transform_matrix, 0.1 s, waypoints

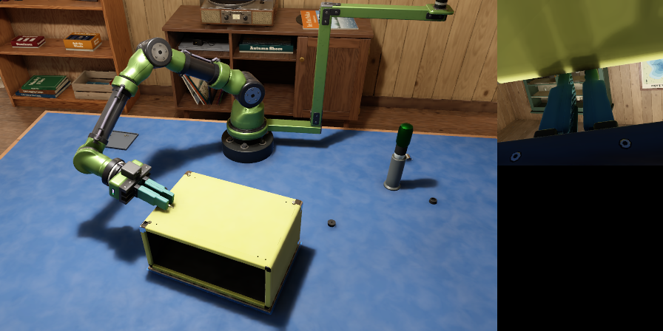R 455 -124 166, 30 92 -24, -95 31 -1, 12. Camera 1140 166 814, -78 -11 -61, -13 99 -1
matrix: -0.069 -0.951 0.300 0.455 -0.228 0.308 0.924 -0.124 -0.971 -0.005 -0.238 0.166; gripper: 0.012

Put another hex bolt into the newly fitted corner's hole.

matrix: -0.051 -0.950 0.308 0.455 -0.153 0.312 0.938 -0.124 -0.987 0.001 -0.162 0.164
